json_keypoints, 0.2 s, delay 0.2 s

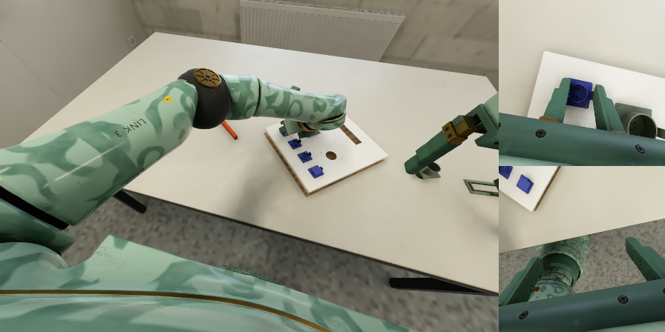R 369 -241 287, 0 0 -100, 0 -100 0, 110. L 630 4 51, 45 37 -81, 64 -77 0, 31. Base. Head 15 58. Camera 169 17 512, 51 14 -85, 26 -97 0
{"right": {"points": [369.3, -241.1, 406.9, 369.2, -176.4, 286.7, 369.4, -306.4, 287.0]}, "left": {"points": [576.1, -40.6, 148.6, 646.7, -15.5, 51.5, 614.2, 23.7, 51.3]}, "base": [0.0, 0.0, 0.000], "head": [0.260, 1.013]}

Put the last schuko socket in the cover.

{"right": {"points": [369.8, -241.1, 406.8, 369.8, -176.3, 286.7, 370.0, -306.3, 286.9]}, "left": {"points": [576.6, -40.4, 148.3, 645.7, -14.2, 50.8, 615.4, 22.4, 50.8]}, "base": [0.0, -0.2, 0.000]}
